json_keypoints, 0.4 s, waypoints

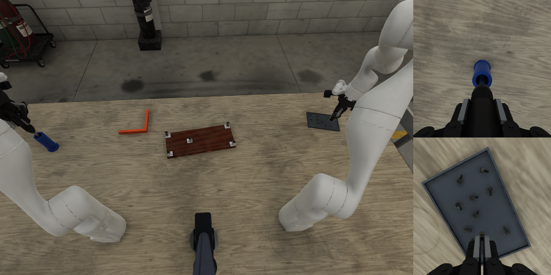R 489 -636 56, 0 3 -100, 77 -63 -2, 2. L 423 671 205, 0 0 -100, 15 -99 0, 28. Camera -90 -4 813, 55 -3 -84, -5 -100 0
{"right": {"points": [489.1, -639.7, 176.1, 480.5, -628.9, 56.4, 497.5, -642.9, 55.9]}, "left": {"points": [422.7, 671.3, 324.9, 426.5, 647.6, 204.9, 419.2, 695.1, 204.9]}}

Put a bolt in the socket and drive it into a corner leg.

{"right": {"points": [484.7, -567.2, 186.4, 472.5, -540.1, 69.7, 489.8, -549.8, 67.3]}, "left": {"points": [424.7, 668.9, 379.5, 426.2, 658.9, 259.5, 423.2, 678.7, 259.5]}}
